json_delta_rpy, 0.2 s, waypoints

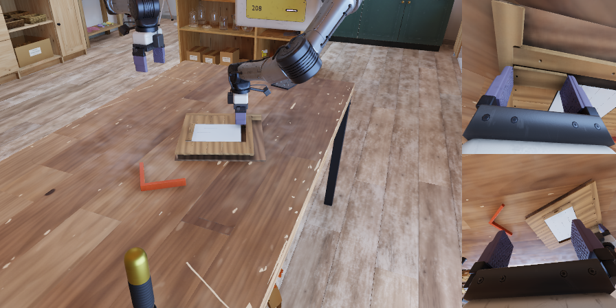R 394 -320 289, 1 0 -100, -100 0 -1, 94. L 176 -89 47, -1 1 -100, 93 36 -1, 76. Base. Camera 1393 356 650, -80 -32 -51, -37 93 0

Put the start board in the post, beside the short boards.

{"right": {"position": {"x": 0.4, "y": 0.5, "z": -0.9}, "rotation": {"roll": 0.2, "pitch": 0.2, "yaw": 0.1}}, "left": {"position": {"x": -2.6, "y": 1.1, "z": -2.0}, "rotation": {"roll": -0.5, "pitch": -0.2, "yaw": 0.0}, "grip": 0.78}, "base": {"forward": -0.7, "left": 0.3, "turn_left": 0.0}}
